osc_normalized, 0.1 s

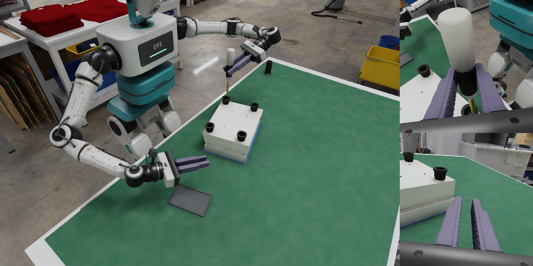R 565 -211 134, 50 85 -14, 86 -51 0, 17. L 394 192 279, -39 -80 -46, -90 43 0, 29. Base. Camera 916 -694 840, -45 58 -68, 79 61 0

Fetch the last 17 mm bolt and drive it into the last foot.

[0.000, 0.000, 0.000, 0.000, 0.000, 0.000, 0.74, 0.006, -0.026, -0.010, 0.000, 0.000, 0.000, 1.00, 0.000, 0.000, 0.000]
